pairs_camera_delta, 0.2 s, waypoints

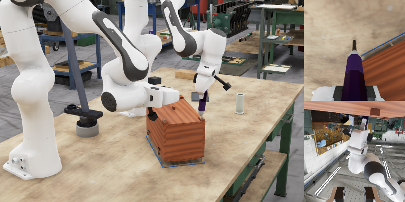R 52 -44 1627, 69 -17 71, -73 -21 66, 25. L 222 -29 1899, -17 91 38, -38 29 -88, 28. Camera 757, -1 -95 -32

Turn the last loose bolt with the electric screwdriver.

R: position x=+0 y=+0 z=+0 | L: position x=+12 y=-1 z=+3 rotation rx=+0.1 ry=+0.1 rz=-0.3 grip=-28
